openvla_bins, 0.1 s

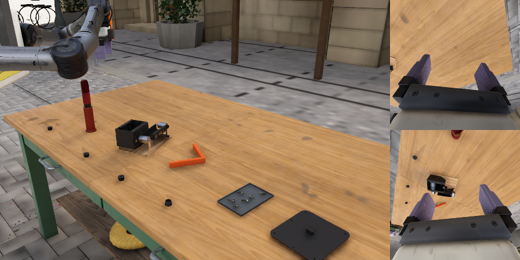R -365 -309 1399, 1 92 39, 2 -39 92, 94. L -484 -410 1772, 2 92 39, 2 -39 92, 94. Base. Camera 1363, -2 -92 -39

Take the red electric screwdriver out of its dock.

128 128 128 128 128 128 255 128 128 128 128 128 128 255 131 130 137
